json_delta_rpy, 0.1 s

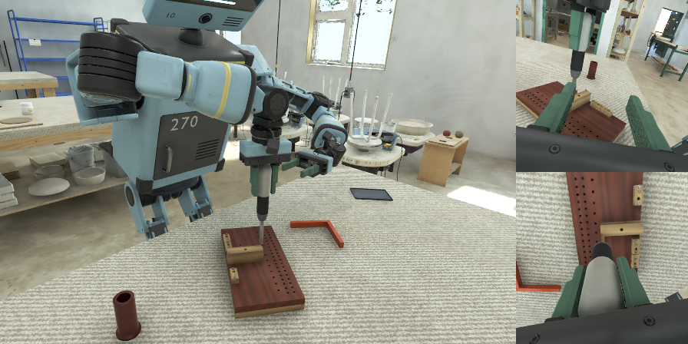R 441 -55 986, 0 0 -100, -40 -91 0, 35. L 384 139 970, 0 -100 -4, -100 0 0, 60. Base. Camera 907 -564 1303, -64 67 -37, 71 70 4

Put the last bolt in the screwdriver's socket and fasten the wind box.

{"right": {"position": {"x": -0.1, "y": 0.2, "z": -1.3}, "grip": 0.01}}
